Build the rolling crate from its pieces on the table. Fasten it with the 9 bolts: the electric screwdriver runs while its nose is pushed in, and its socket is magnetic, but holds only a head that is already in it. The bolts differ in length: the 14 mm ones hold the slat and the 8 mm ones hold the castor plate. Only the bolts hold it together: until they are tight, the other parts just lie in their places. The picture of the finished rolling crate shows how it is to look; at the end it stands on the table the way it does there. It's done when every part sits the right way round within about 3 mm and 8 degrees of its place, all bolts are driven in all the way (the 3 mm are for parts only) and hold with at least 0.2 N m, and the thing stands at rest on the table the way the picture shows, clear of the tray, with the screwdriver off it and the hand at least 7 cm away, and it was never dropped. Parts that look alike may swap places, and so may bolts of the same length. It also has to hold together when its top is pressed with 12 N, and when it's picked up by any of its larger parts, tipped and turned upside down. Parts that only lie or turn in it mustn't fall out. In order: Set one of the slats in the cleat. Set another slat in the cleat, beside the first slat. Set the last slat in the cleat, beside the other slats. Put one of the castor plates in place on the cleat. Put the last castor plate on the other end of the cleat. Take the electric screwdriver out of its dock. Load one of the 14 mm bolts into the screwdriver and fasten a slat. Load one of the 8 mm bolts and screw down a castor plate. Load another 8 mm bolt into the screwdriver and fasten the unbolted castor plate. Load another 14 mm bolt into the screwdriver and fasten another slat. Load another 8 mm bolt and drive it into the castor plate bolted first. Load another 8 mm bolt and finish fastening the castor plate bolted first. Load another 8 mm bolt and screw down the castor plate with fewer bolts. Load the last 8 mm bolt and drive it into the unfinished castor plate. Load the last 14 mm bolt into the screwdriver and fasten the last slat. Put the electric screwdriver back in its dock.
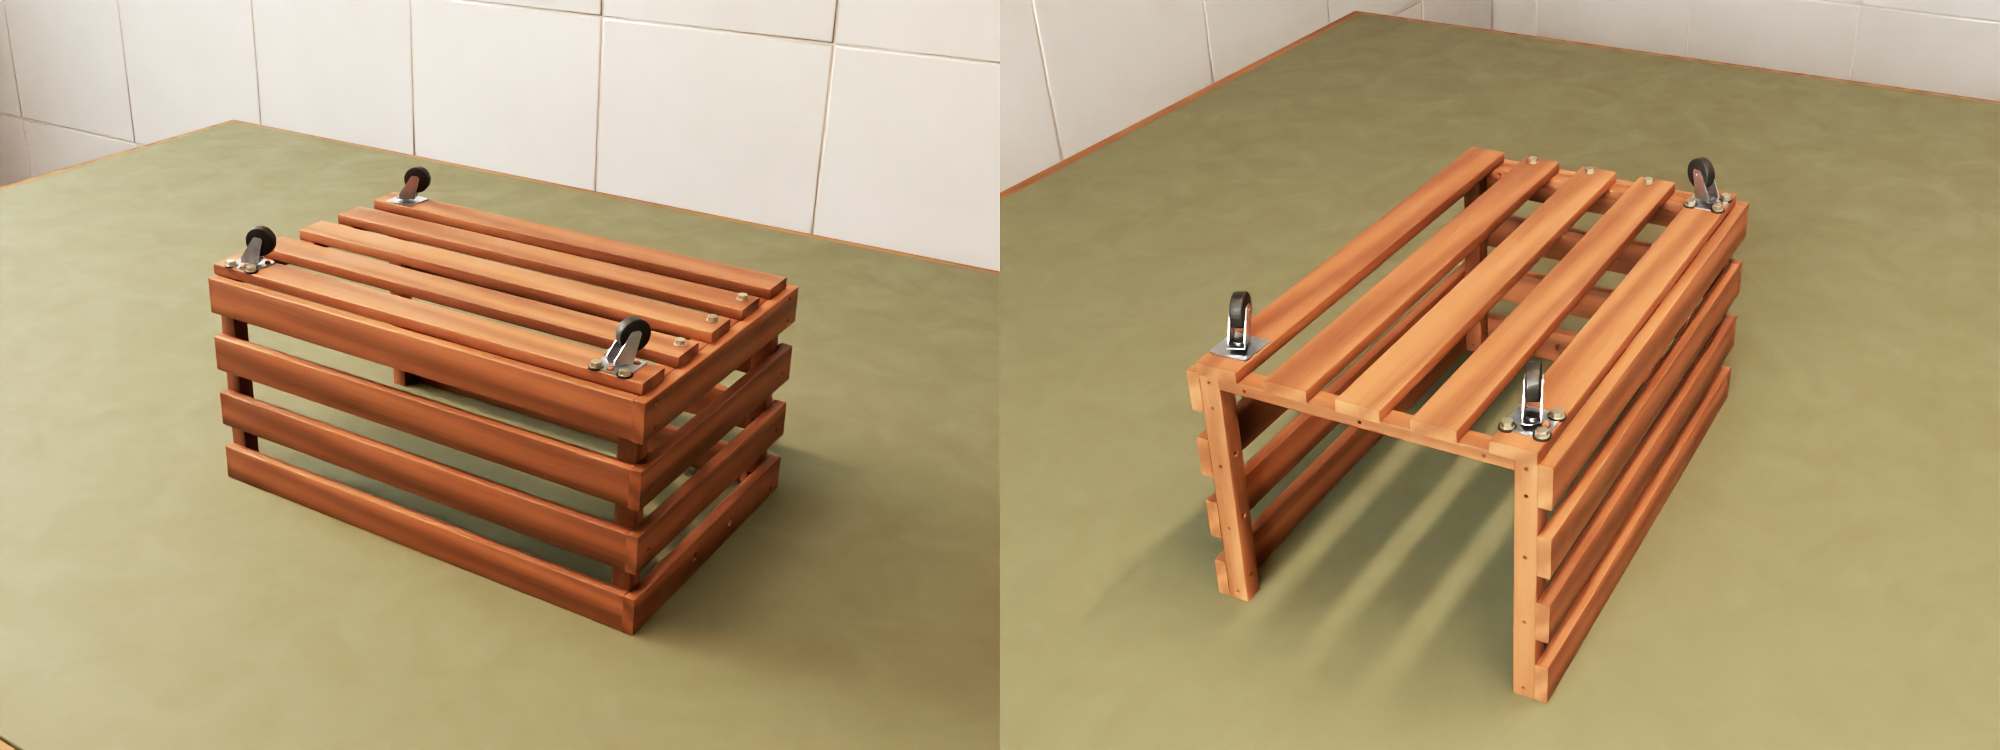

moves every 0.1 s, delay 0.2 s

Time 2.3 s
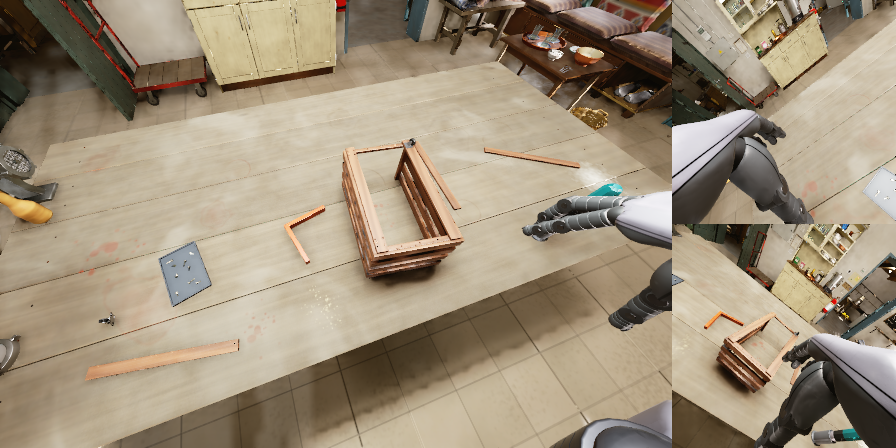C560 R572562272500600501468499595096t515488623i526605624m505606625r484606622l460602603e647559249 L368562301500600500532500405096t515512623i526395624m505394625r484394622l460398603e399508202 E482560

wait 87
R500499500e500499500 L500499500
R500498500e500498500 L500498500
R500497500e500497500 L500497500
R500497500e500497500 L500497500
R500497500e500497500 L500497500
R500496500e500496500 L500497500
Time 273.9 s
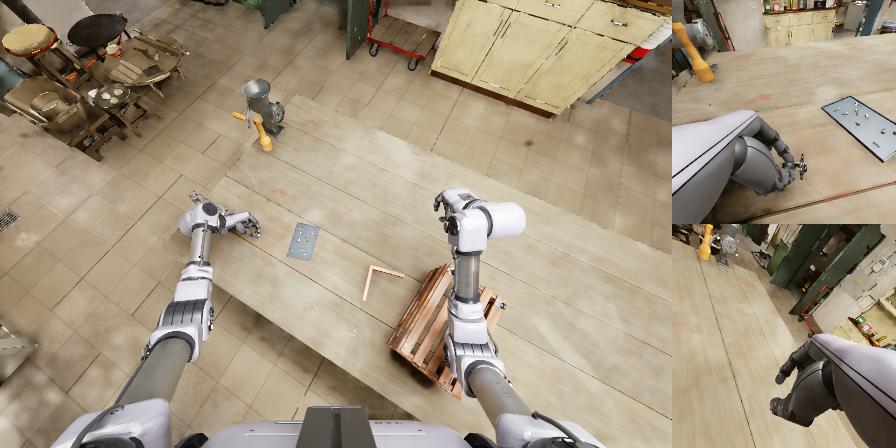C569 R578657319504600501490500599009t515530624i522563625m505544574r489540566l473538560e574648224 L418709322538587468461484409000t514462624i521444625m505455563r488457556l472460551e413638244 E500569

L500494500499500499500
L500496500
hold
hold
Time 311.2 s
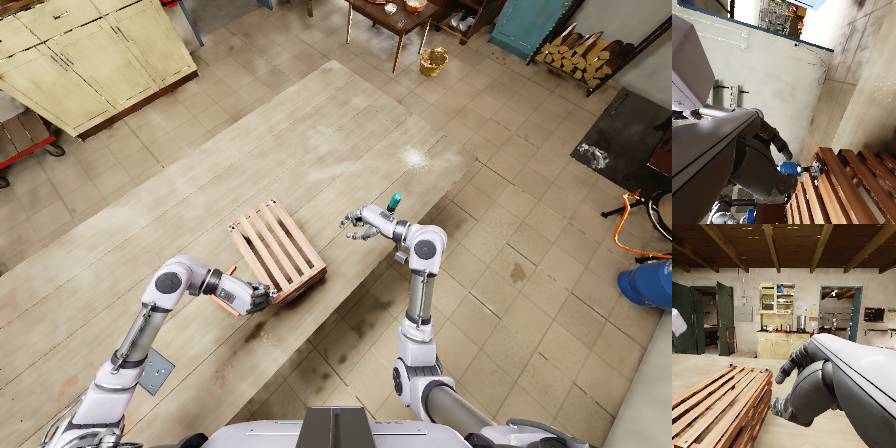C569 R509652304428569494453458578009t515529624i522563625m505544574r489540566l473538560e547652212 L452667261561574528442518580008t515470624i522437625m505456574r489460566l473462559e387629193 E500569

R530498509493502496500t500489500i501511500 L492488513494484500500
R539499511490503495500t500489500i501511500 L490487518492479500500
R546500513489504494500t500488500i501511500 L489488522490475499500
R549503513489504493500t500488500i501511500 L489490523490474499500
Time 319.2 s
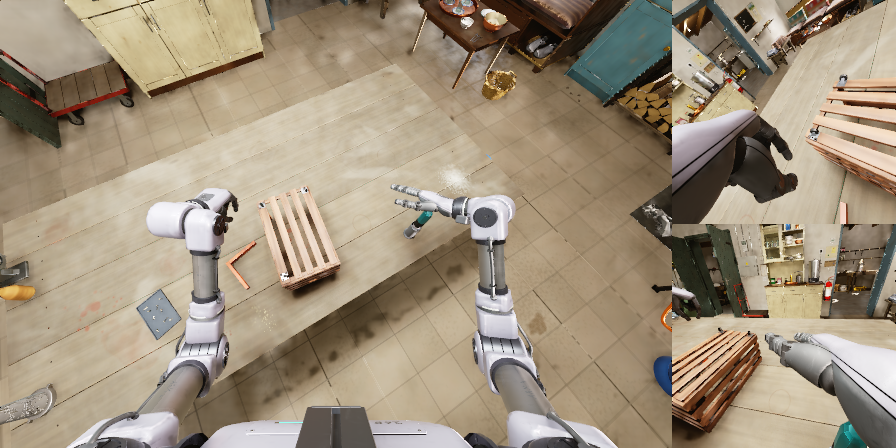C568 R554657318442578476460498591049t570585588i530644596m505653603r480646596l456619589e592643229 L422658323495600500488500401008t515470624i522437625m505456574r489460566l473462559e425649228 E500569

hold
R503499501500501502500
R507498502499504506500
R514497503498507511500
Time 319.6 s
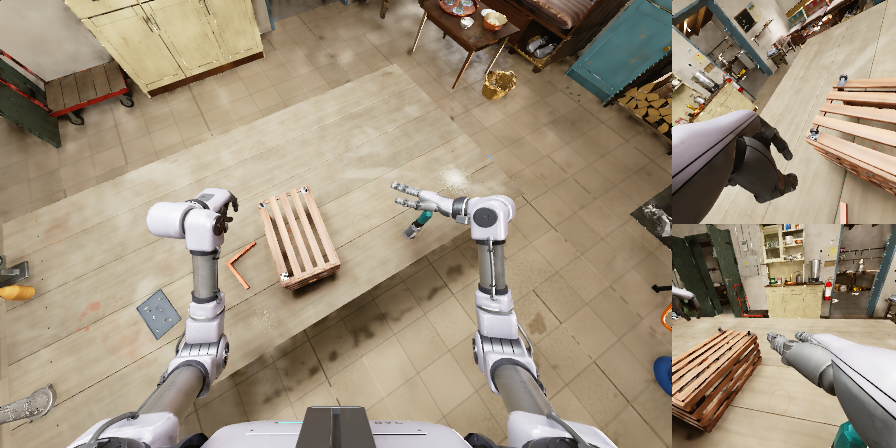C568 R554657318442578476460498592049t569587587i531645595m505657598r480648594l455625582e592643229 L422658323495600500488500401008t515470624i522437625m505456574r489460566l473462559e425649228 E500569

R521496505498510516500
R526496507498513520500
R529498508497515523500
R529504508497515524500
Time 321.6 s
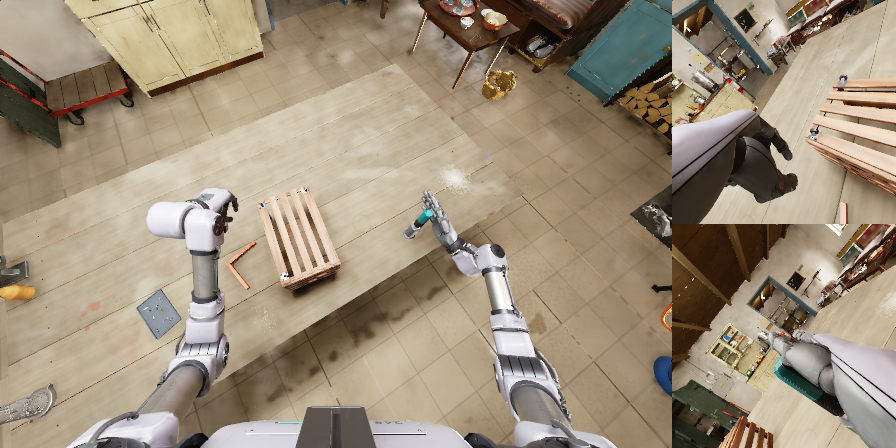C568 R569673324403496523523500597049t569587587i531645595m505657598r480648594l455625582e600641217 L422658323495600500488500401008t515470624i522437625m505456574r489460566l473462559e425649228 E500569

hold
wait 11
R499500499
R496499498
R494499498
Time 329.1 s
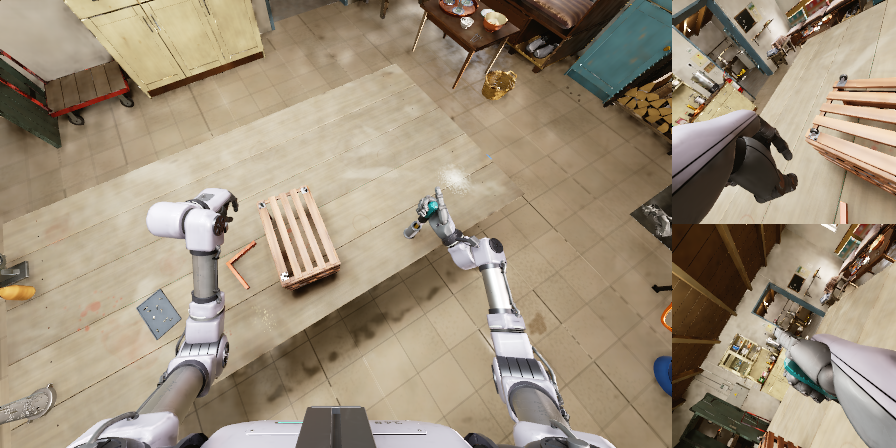C568 R564659328404482523523503597000t565596579i521546583m505542579r489542577l470554579e599642216 L422658323495600500488500401008t515470624i522437625m505456574r489460566l473462559e425649228 E500569

R501500500499500499500m500500494r500499496l500499499
Ri500499494m500500494
Rl500499499
Rm500500494r500499496
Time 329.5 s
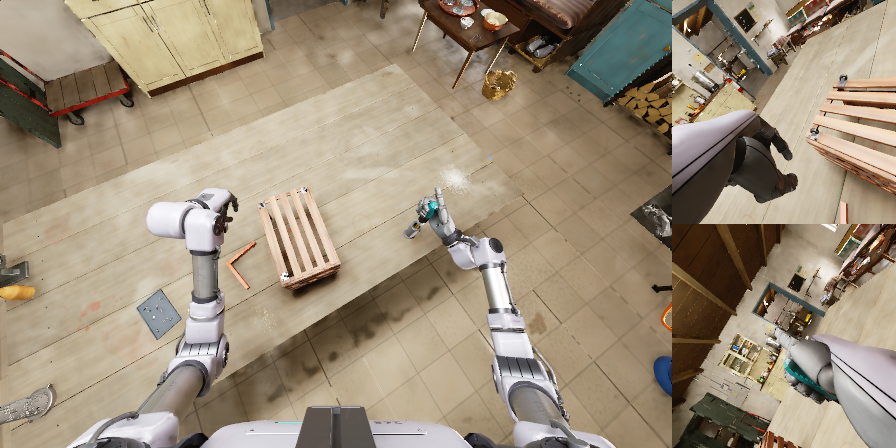C568 R564659328404483523523503597000t565596579i521545583m505541578r489541576l470553578e599642216 L422658323495600500488500401008t515470624i522437625m505456574r489460566l473462559e425649228 E500569

Ri500499494l500499499
Rm500500494
Rr500500496l500499499
Ri500499494m500500494
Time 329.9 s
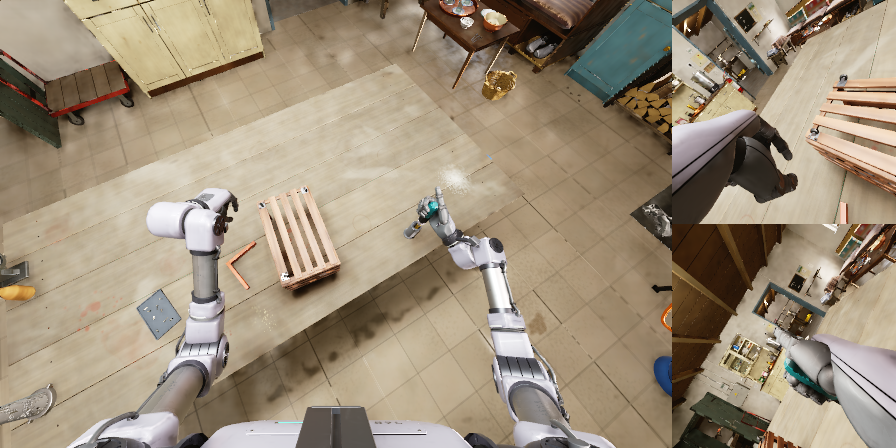C568 R564659328404483523523502597000t565596579i521543582m505540577r489540575l470552578e599642216 L422658323495600500488500401008t515470624i522437625m505456574r489460566l473462559e425649228 E500569

Rr500500496l500499499
hold
Rm500500494r500500496
Ri500499494l500499499
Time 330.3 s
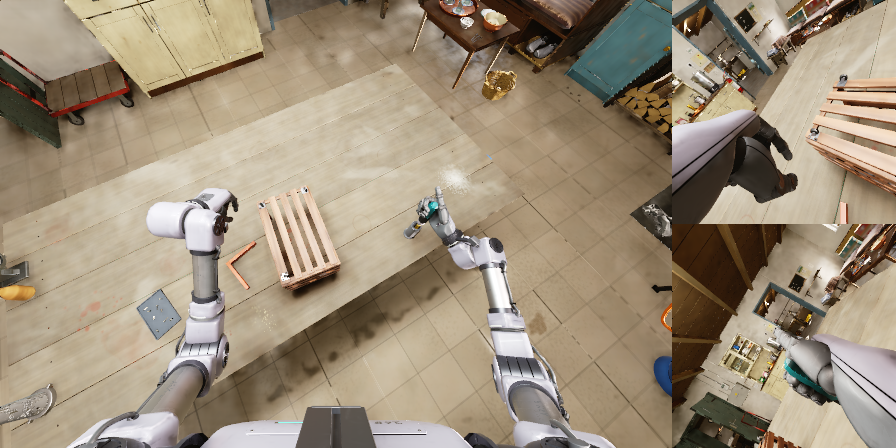C568 R564659328404482523523502597000t565596579i521542581m505539577r489539574l470552578e599642216 L422658323495600500488500401008t515470624i522437625m505456574r489460566l473462559e425649228 E500569

Rr500500496
hold
Rm500500494r500500496l500499499
hold
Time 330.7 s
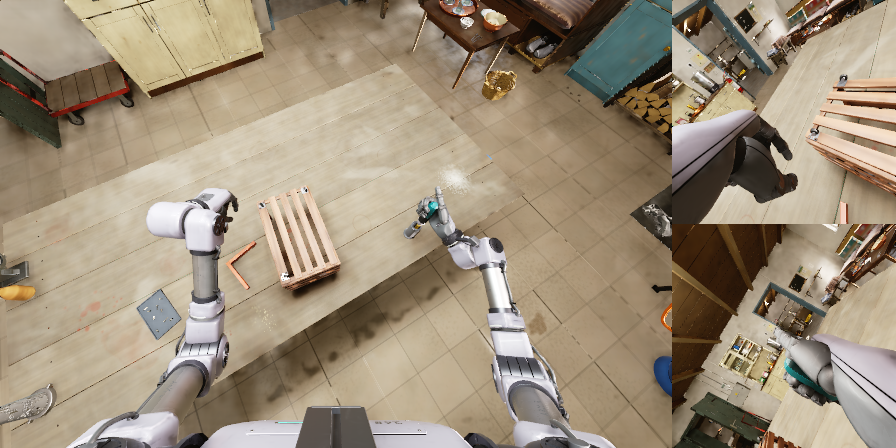C568 R564659328404482523523502597000t565596579i521542581m505538576r489539574l470551577e599642216 L422658323495600500488500401008t515470624i522437625m505456574r489460566l473462559e425649228 E500569

hold
Rr500500496l500499498
hold
hold
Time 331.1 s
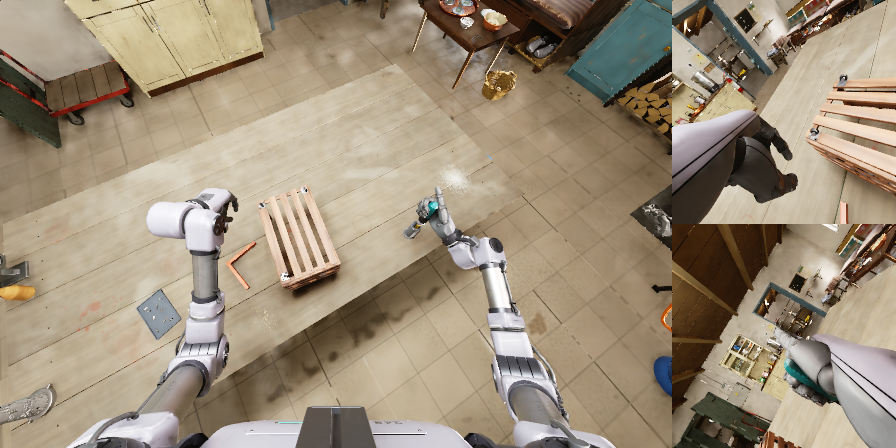C568 R564659328404482523523502597000t565596579i521541581m505538576r489538574l471550577e599642216 L422658323495600500488500401008t515470624i522437625m505456574r489460566l473462559e425649228 E500569

Ri500500494m500500494r500500496
hold
hold
Ri500500494r500500495
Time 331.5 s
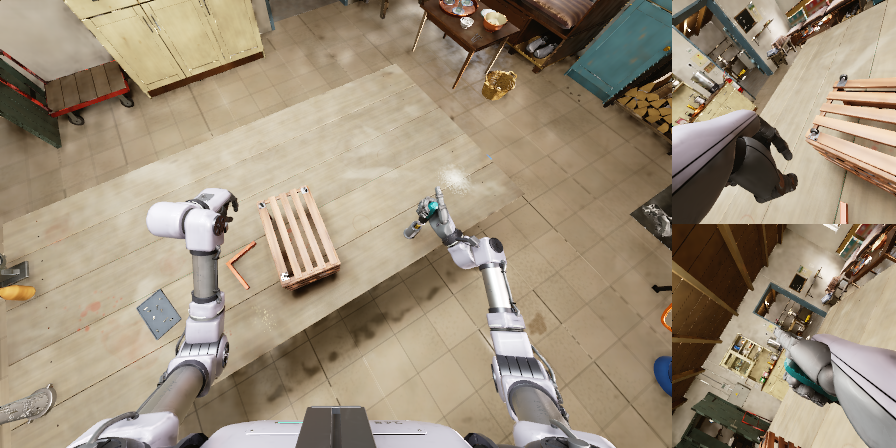C568 R564659328404482523523502597000t565596579i521541580m505537576r489538573l471550577e599642217 L422658323495600500488500401008t515470624i522437625m505456574r489460566l473462559e425649228 E500569

Rm500501494
hold
Ri500500494l500499498
hold
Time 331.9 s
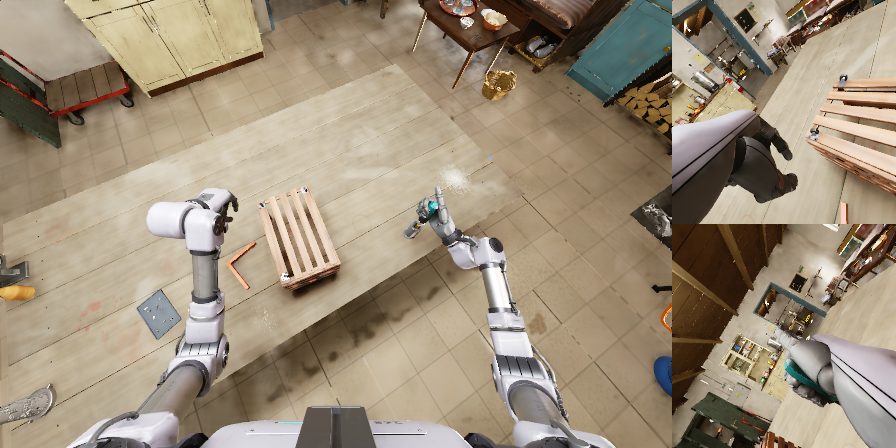C568 R564659328404482523523502597000t565596579i521541580m505537575r489537573l471550576e599642217 L422658323495600500488500401008t515470624i522437625m505456574r489460566l473462559e425649228 E500569

hold
hold
Ri500500494
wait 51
Lt500503501i500495501
Lt500514502i502483503
Lt500529502i503469502
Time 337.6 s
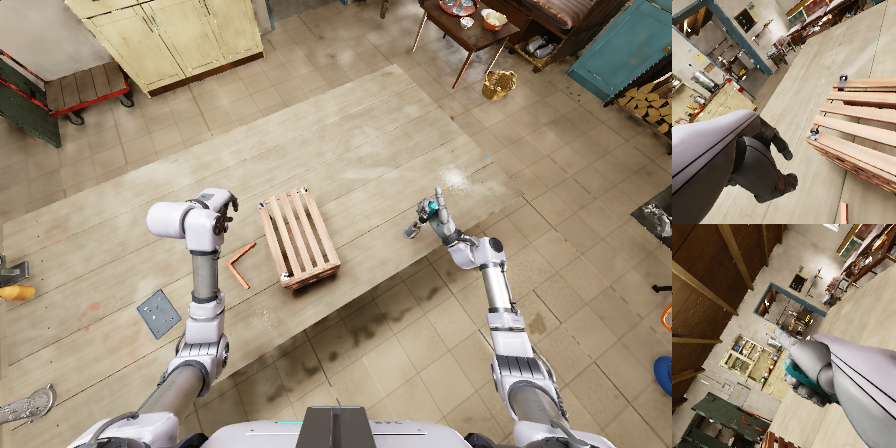C568 R564659328404482523523502597000t565596579i521540580m505537575r489537573l471549576e599642217 L422658323495600500488500401008t515470624i522437625m505456574r489460566l473462559e425649228 E500569

Lt500536499i503465499
Lt500529496i502475496
Lt500516496
hold
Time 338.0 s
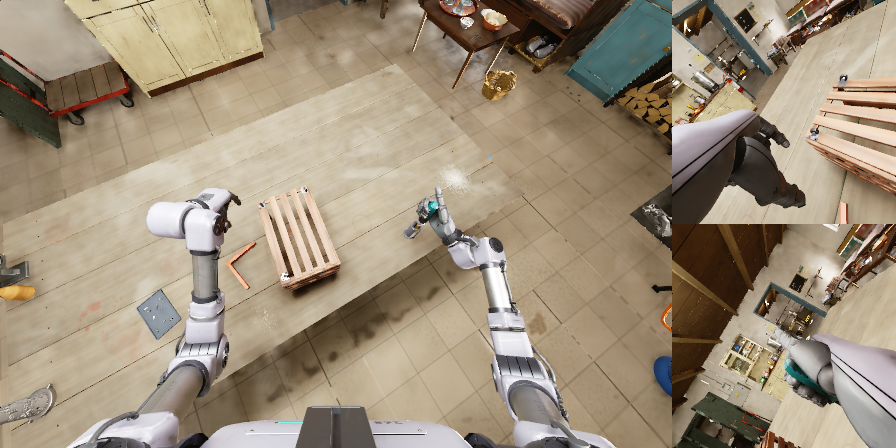C568 R564659328404482523523502597000t565596579i521540580m505537575r489537573l471549576e599642217 L422658323495600500488500401049t515496627i525407628m505456574r489460566l473462559e425649228 E500569

hold
hold
hold
hold
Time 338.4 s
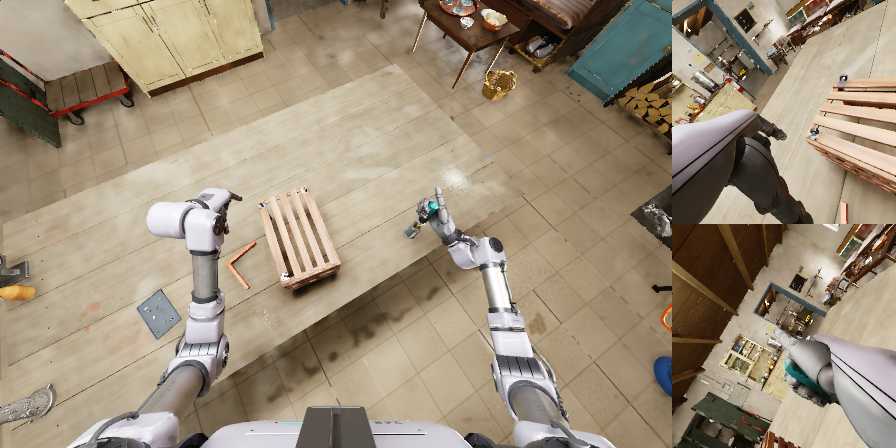C568 R564659328404482523523502597000t565596579i521540580m505537575r489537573l471549576e599642217 L422658323495600500488500401069t515512623i525399626m505456574r489460566l473462559e425649228 E500569

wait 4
R501499499 L499501499t500492502i500500499
R501495499 L496506498500497499500t501488502i500504500
R500489499m500501494 L491513495500493498500t500486502i499506500
R500479499i500500494 L485524491501488496500t500488496i499506499
R499472499 L479532488501484495500t500490492
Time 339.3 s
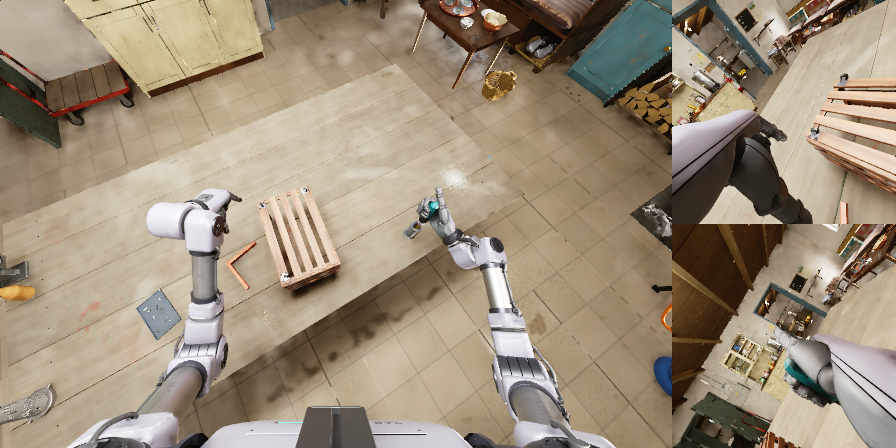C568 R564658328404482523523502597000t565596579i521540580m505537575r489537572l471549576e600642216 L421659323496600500490500401061t515506624i525402627m505456574r489460566l473462559e424649227 E500569

R495466497 L475539485501482495500t500490488i499505497
R490463494500499499500 L473544485502481495500t500491487i499507493
R483463490502496499500m500501494r500500495l500499498 L474546485502480494500t500490491i499509489
R475463488504494498500i500500494 L475546486501481494500t500490495i499509486
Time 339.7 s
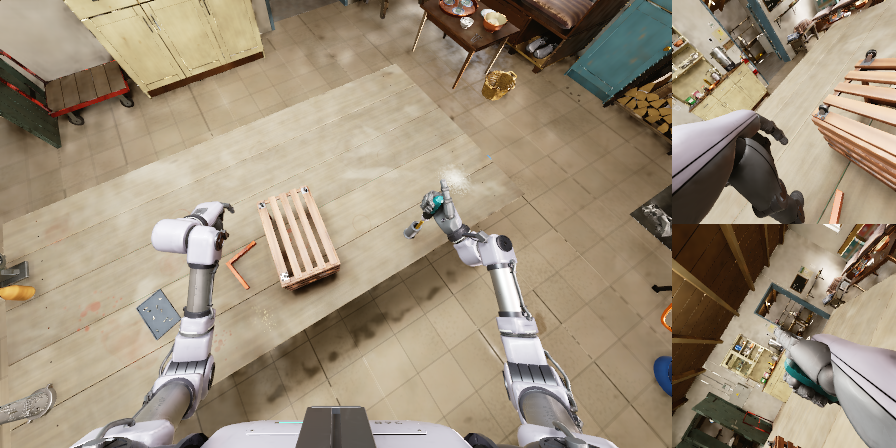C568 R563647328404483523523502597000t565596579i521540580m505537575r489537572l471549576e604639213 L413672318502600501511501401042t515490617i524410626m505456574r489460566l473462559e417649216 E500569

R467465485505493497500 L476541487501483495500t500490498i499509490
R463467483506492497500i500500494m500501494 L479536488501485496500t500490500i499510495
R464471484507492498500l500499498 L485527491501489498500t500489500i499510499
R467476486507493498500 L491517495501493499500i499511500
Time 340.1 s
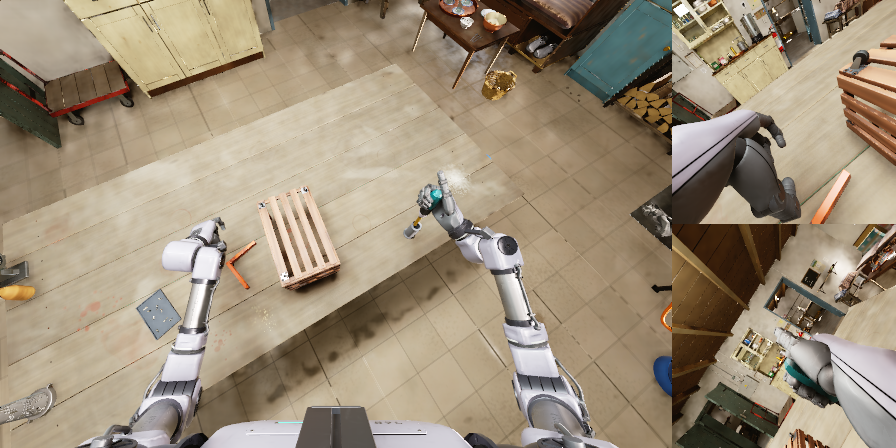C568 R552631322402485514515496599000t565596579i521540579m505536574r489536572l471548576e606638210 L402691312511599504538500408024t515478608i524423611m505456574r489460566l473462559e413648206 E500569

R476484489505495498500i500500494m500501494 L496508498t500496500i499511500
R484490492503496498500r500500495 L499502499
R493495496l500499498 Lt500498500i499505500
Ri500500494m500501494 Lt500506499i500502499
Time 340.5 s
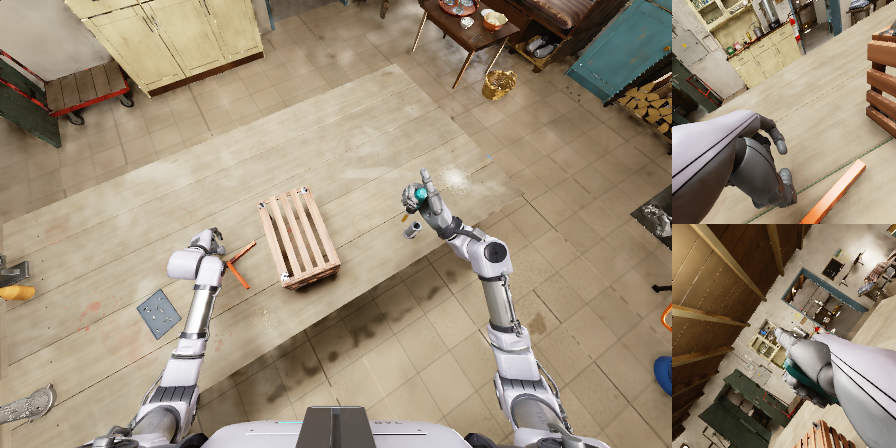C568 R539621315401487503505487599000t565596579i521539579m505536574r489536571l471548575e599643209 L397699309512599507549500413007t515468608i522436610m505456574r489460566l473462559e413647203 E500569

R500499500 Lt501502499i500505498m500500499r500500499l500500499
Ri500500494m500501494r500501495l500499498 Lt501498498i500508497m500500497r500500497l500500497
Lt501494498
Rm500501493 Lt500495498m500500497r500500497
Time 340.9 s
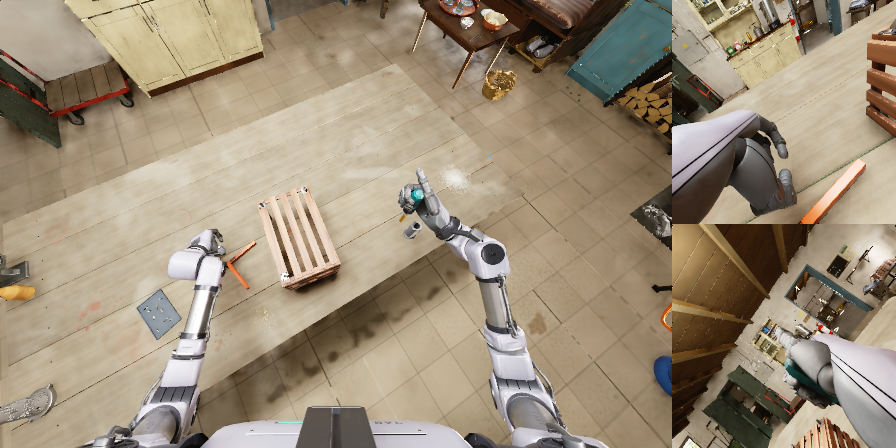C568 R537620314401487501503486599000t565596579i521539578m505535573r489535571l471547575e597643209 L397699309512599507549500413007t516470608i522441609m505456574r489460566l473462559e413647203 E500569

Ri500500494r500501495 Lt499500502i500494503m500501500r500500499 B500502502
Rl500499498 Lt499500502i500494503m500500503r500500503l500500503 B498511509
Lm500500504 B494525522
Ri500500494r500501495 B490539536
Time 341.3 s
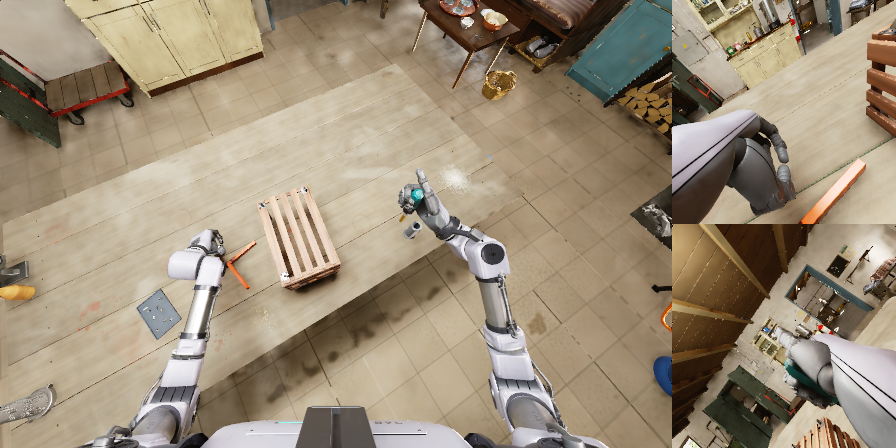C568 R536620314401487501503486599000t565596579i521538578m505535573r489534570l471546575e597643210 L397699309512599507549500413000t516465606i521447607m505456570r489460563l473462556e413647203 E500569

B487550546
Ri500500494 B486555550
Rl500499498 B486555549
Ri500500493r500501495 B487550546
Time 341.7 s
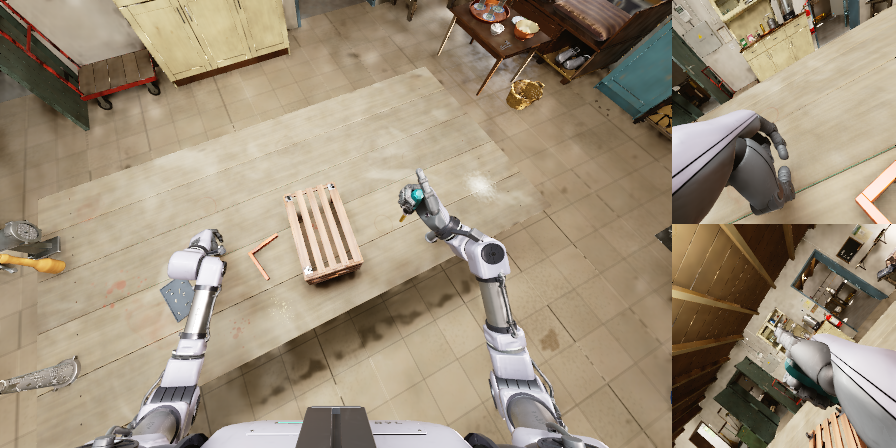C569 R529619313401487499500486599000t565596579i521538578m505534572r489534570l472546575e592643210 L390698304512599507551500414001t515465608i522442610m505457574r489460566l473462559e408647199 E500569

B489540537
Rl500499497 B493526525
Rm500501493r500501495 B497512511
hold
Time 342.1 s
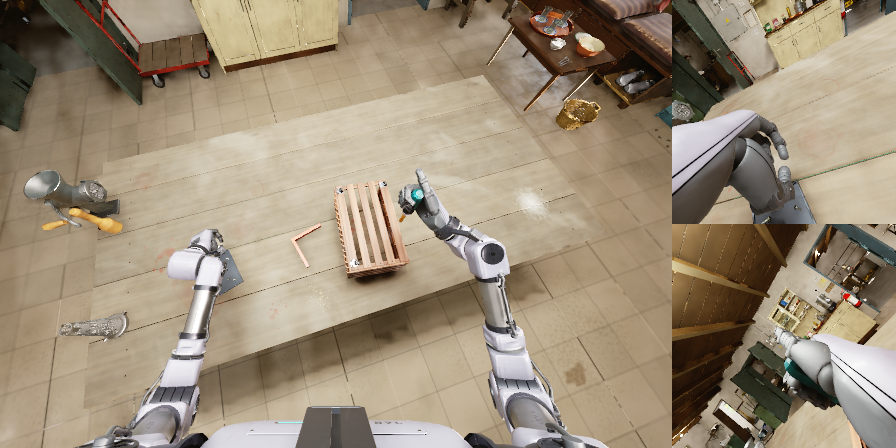C568 R534619313401487500502486599000t565596579i521537577m505534572r489534569l472545575e596643209 L394698306512599507550500413001t515465608i522442610m505457574r489460566l473462559e413646200 E500569

Rr500501495
Rr500501495
hold
Rm500502493r500501495
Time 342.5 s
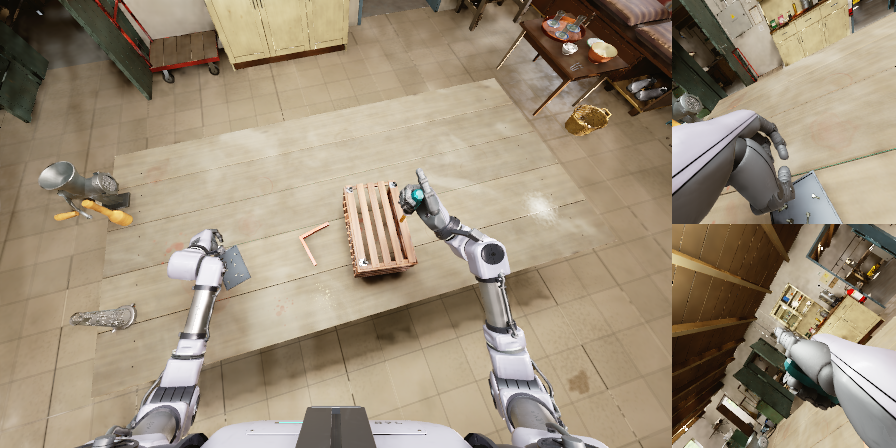C569 R535619311401487501503486599000t564597579i521537577m505534571r489533569l472544574e595642206 L395698306513599507548500413001t515465608i522442610m505457574r489460566l473462559e411646200 E500569

hold
hold
Rr500501495
hold
hold
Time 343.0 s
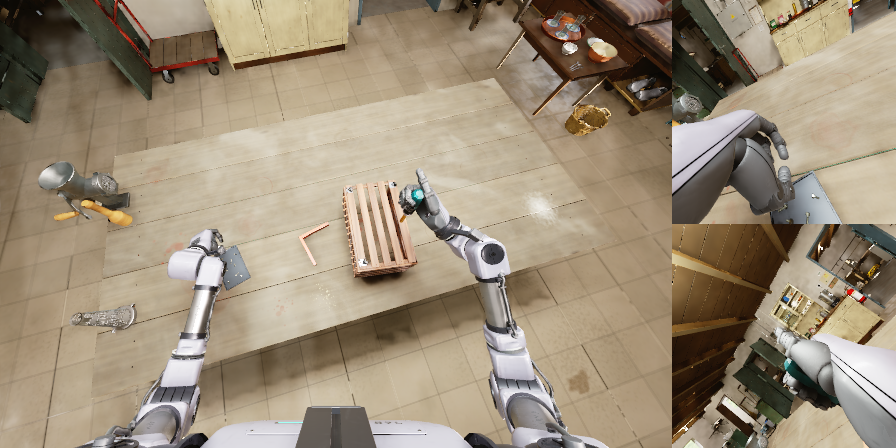C569 R534619311401487501503486599000t564597579i521537577m505533571r489533568l472544574e595642206 L395698306512599507549500413001t515465608i522442610m505457574r489460566l473462559e411646200 E500569

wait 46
L497503497
L493507492501500499500
L486514484501499497500
L481521478502499497500
L480523478502499497500
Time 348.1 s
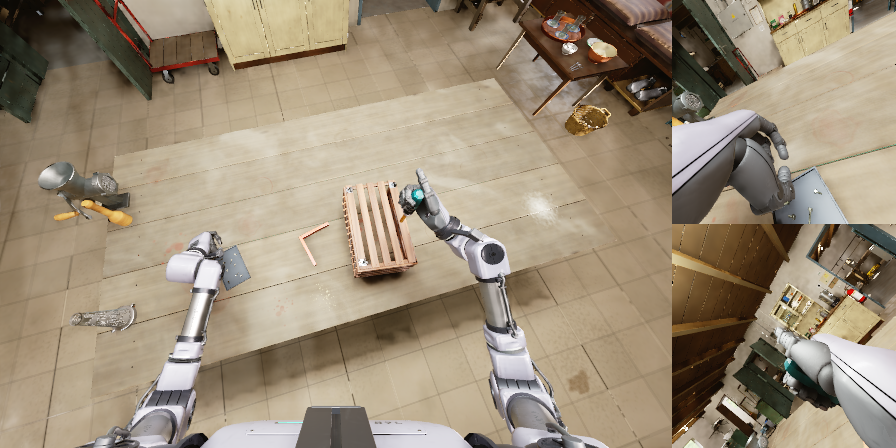C569 R534619311401487501503486599000t564597579i521537577m505533571r489533568l472544574e595642206 L393700304514599508549500413001t515465608i522442610m505457574r489460566l473462559e409646198 E500569

L481522481502499497500
L486516488
L492509493
L497503498
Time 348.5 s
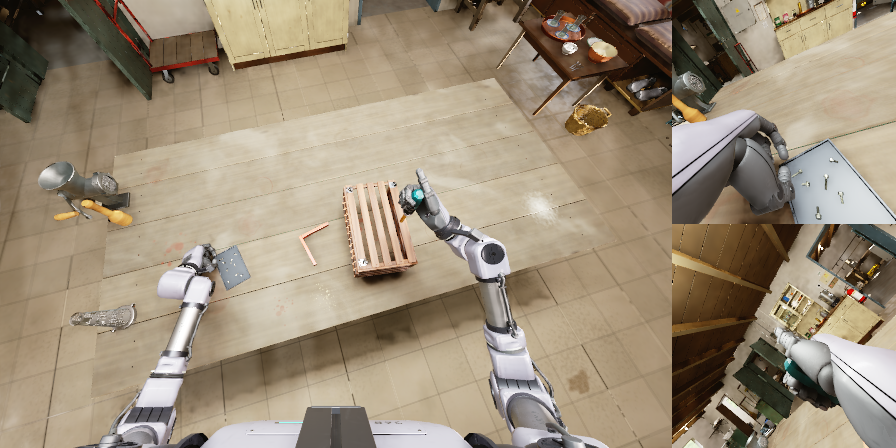C569 R534619311401487501503486599000t564597579i521537577m505533571r489533568l472544574e595642206 L384710295518598510550500413001t515465608i522442610m505457574r489460566l473462559e403641192 E500569

hold
L500500500
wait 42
L501501501500499500500
L502502502500498500500
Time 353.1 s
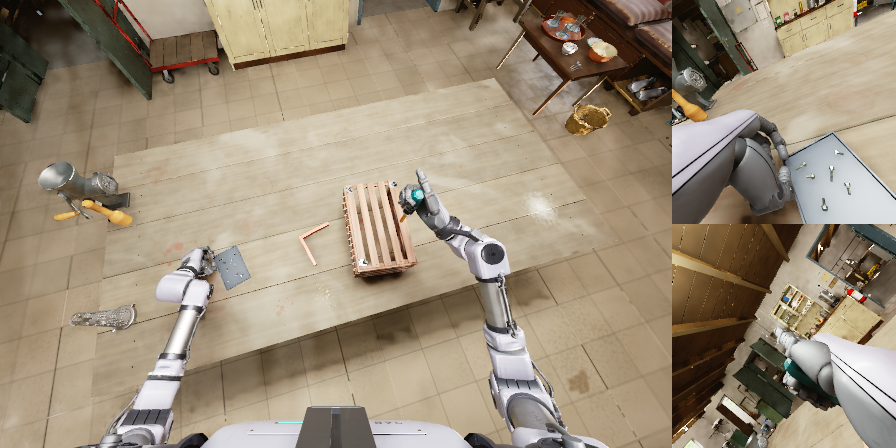C569 R534619311401487501503486599000t564597579i521537577m505533571r489533568l472544574e595642206 L383711294518598510550500413001t515465608i522442610m505457574r489460566l473462559e402641191 E500569

L503503502500497500500
L503504502500496500500
L503505503500496500500
L503504503500496500500
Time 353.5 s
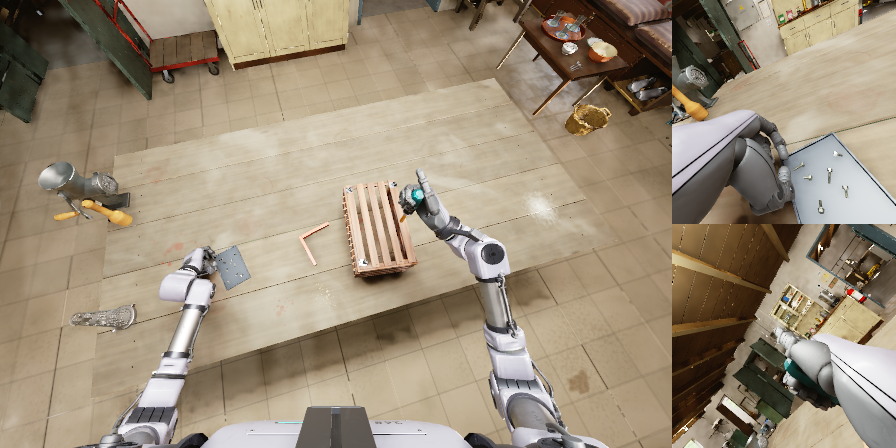C569 R534619311401487501503486599000t564597579i521537577m505533571r489533568l472544574e595642206 L384712295517598511553500415001t515465608i522442610m505457574r489460566l473462559e403642191 E500569

L503504502500496500500
L504505501500497500500
L503505502
L502505502500499500500
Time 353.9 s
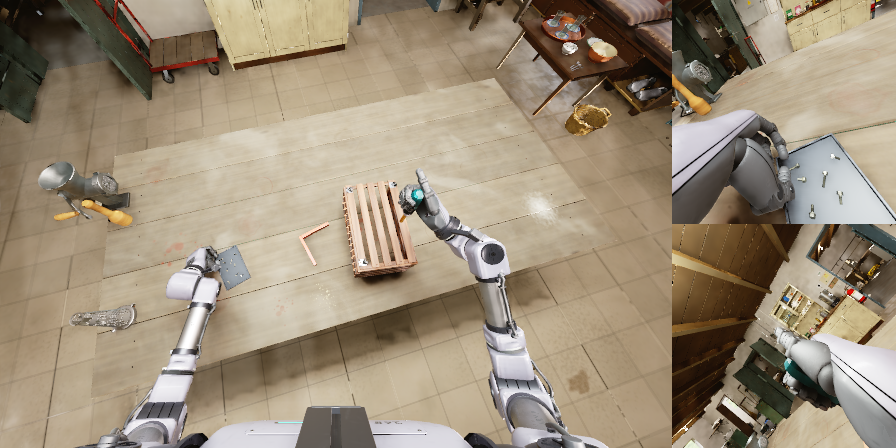C569 R534619311401487501503486599000t564597579i521537577m505533571r489533568l472544574e595642206 L385714296517598512558500418001t515465608i522442610m505457574r489460566l473462559e407644193 E500569

L501505501
L500504500
L500502500
L500501500
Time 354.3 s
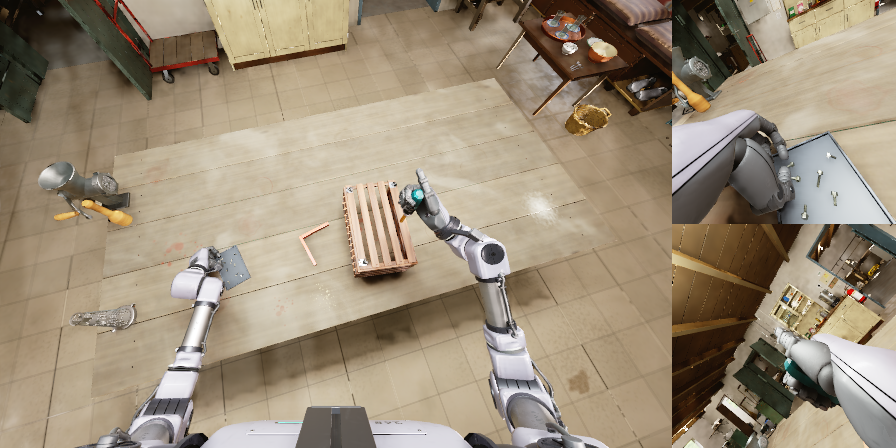C569 R534619311401487501503486599000t564597579i521537577m505533571r489533568l472544574e595642206 L386716296517598512559500419001t515465608i522442610m505457574r489460566l473462559e409645194 E500569

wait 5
L500501500
L500502500
L500502500
hold
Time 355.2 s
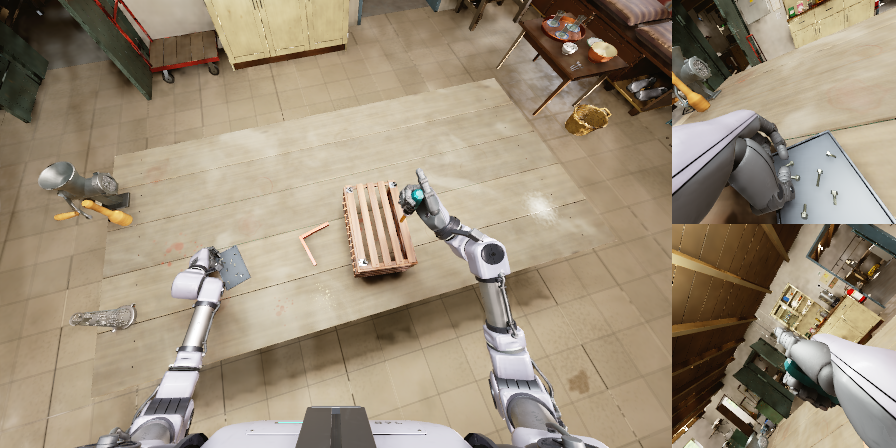C569 R534619311401487501503486599000t564597579i521537577m505533571r489533568l472544574e595642206 L386717296517598512559500419001t515465608i522442610m505457574r489460566l473462559e409645194 E500569

hold
Lt500498500i500500501
Lt500495500i500504500
Lt500495500
L500501499t500496500i500505500
Lt500497500i500504500
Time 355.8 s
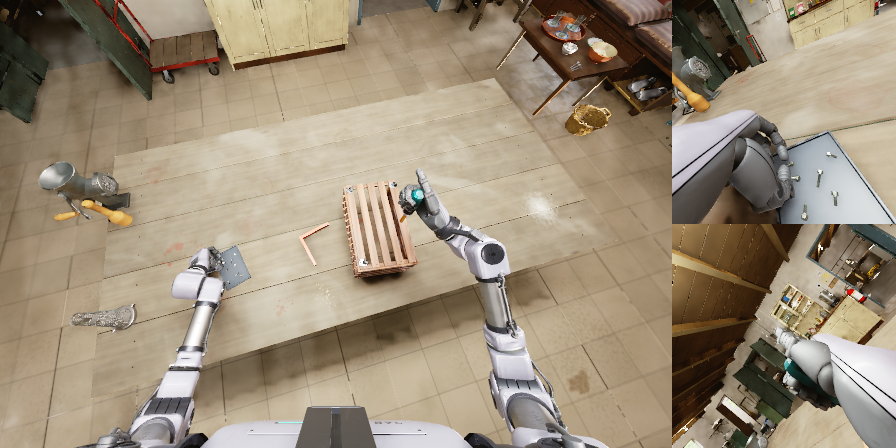C569 R534619311401487501503486599000t564597579i521537577m505533571r489533568l472544574e595642206 L386717296517598512559500419000t515462608i522445609m505457574r489460566l473462559e410645194 E500569

Lt500497500
Lt500501500i500501500
Lt501499499i500502499m500500498r500500498l500500499
Lm500500497r500500497l500500498
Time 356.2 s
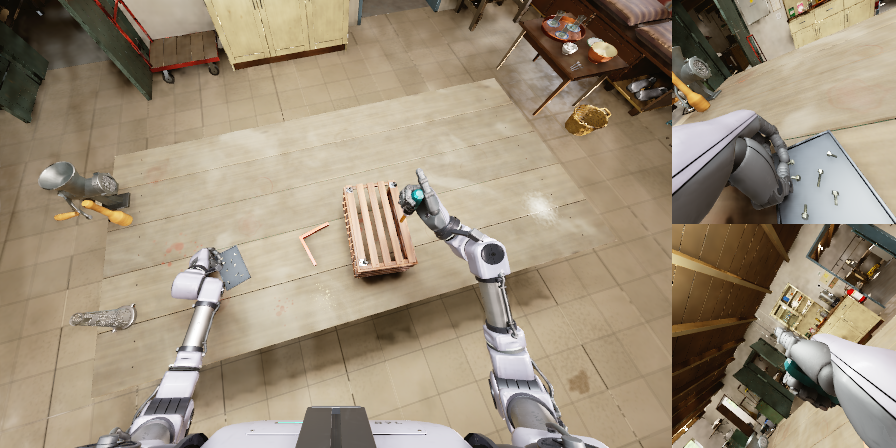C569 R534619311401487501503486599000t564597579i521537577m505533571r489533568l472544574e595642206 L386717296517598512559500419000t515460608i521448610m505457574r489460566l473462559e409645194 E500569

Lt500498499i500502499m500500497
Lm500500497r500500497l500500498
Lm500500497r500499498l500500498
hold
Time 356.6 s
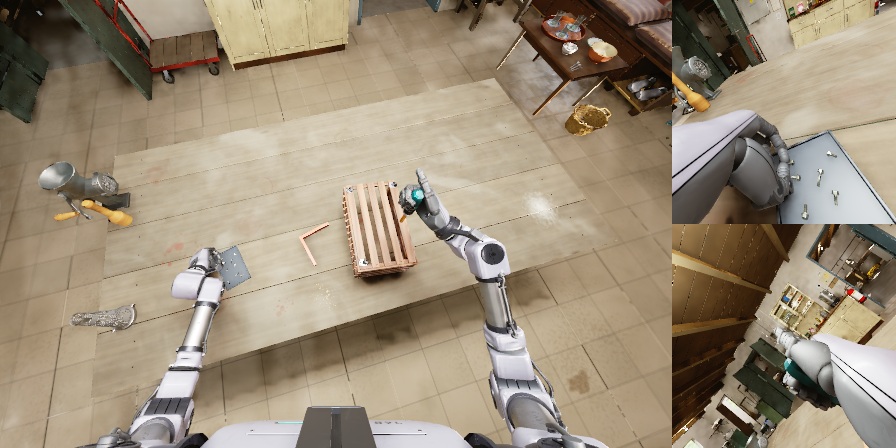C569 R534619311401487501503486599000t564597579i521537577m505533571r489533568l472544574e595642206 L386717296517598512559500419000t516460608i521448610m505456571r489460563l473462557e409645194 E500569

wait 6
Li500503498
L501500500t501498499r500500499l500499499
L501498500m500500499
L500495500
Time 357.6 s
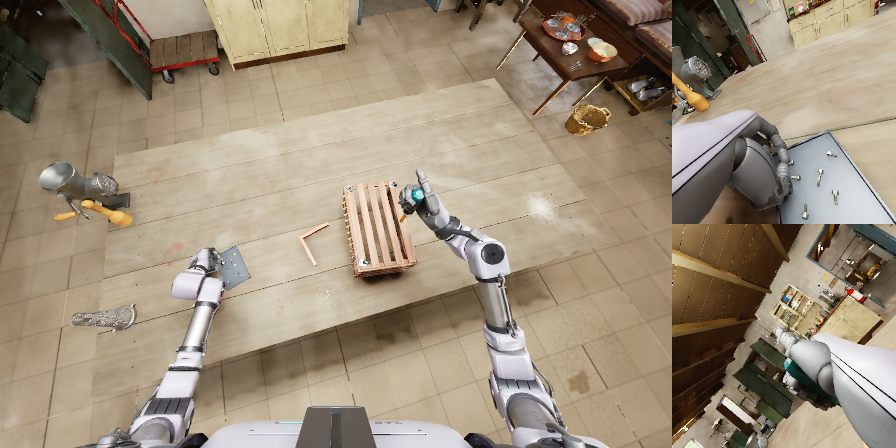C569 R534619311401487501503486599000t564597579i521537577m505533571r489533568l472544574e595642206 L386717296517598512559500419000t515460608i521448610m505456569r488459561l473462556e409645194 E500569

L500493500
L500491501
L500489501
L500488501
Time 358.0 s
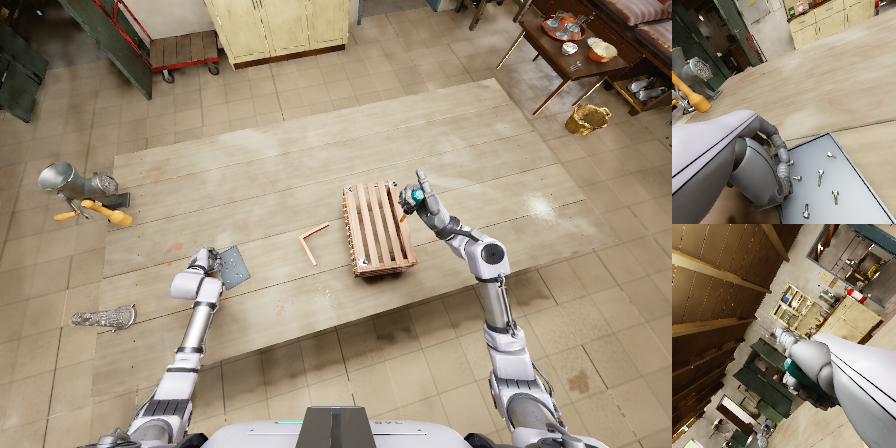C569 R534619311401487501503486599000t564597579i521537577m505533571r489533568l472544574e595642206 L386715296517598512559500419000t515460608i521448609m505456568r488459560l473461555e409645193 E500569

L500488501
hold
L500498500
hold
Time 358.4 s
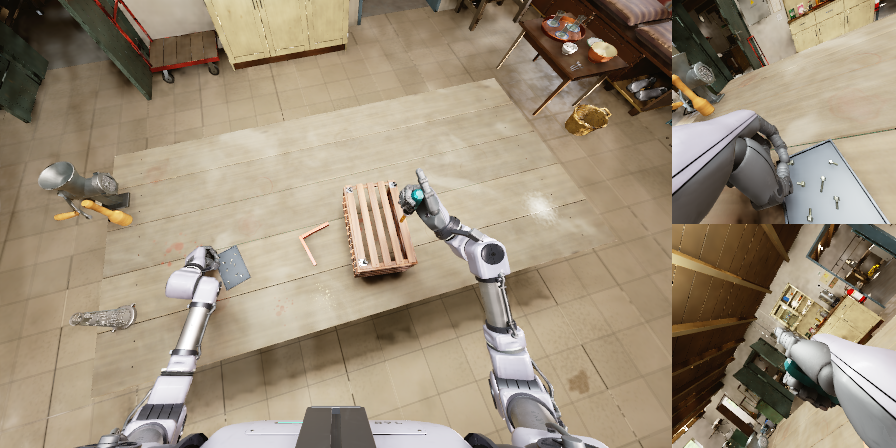C569 R534619311401487501503486599000t564597579i521537577m505533571r489533568l472544574e595642206 L386710296517598512559500419000t515460608i521448609m505456568r488459560l473461555e406643192 E500569

hold
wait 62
R499499499 L502498501
R497499497502498500500 L507495502500502499500
R494498495503496500500 L514491504500504496500
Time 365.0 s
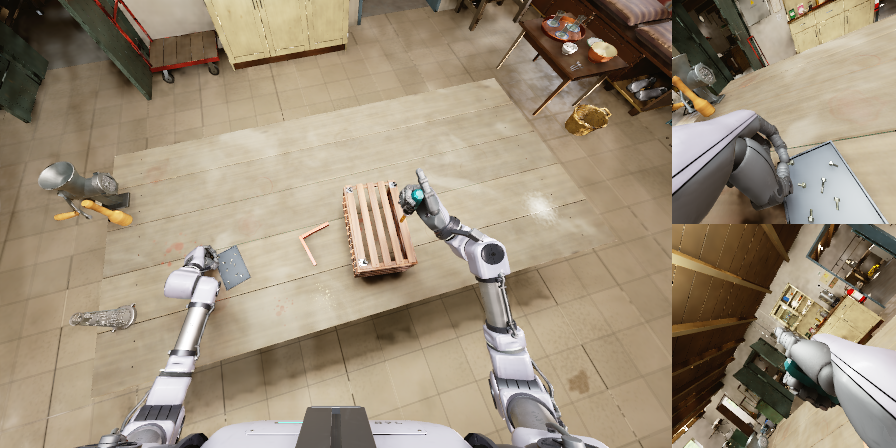C569 R534619311401487501503486599000t564597579i521537577m505533571r489533568l472544574e595642206 L386710296517598512559500419000t515460608i521448609m505456568r488459560l473461555e406643192 E500569

R491497493505493500500 L523485507500507494500
R487496490507490500500 L531480510500509492500
R485496489508489500500 L538478511500510491500
R484496488508488500500 L541476512500512490500
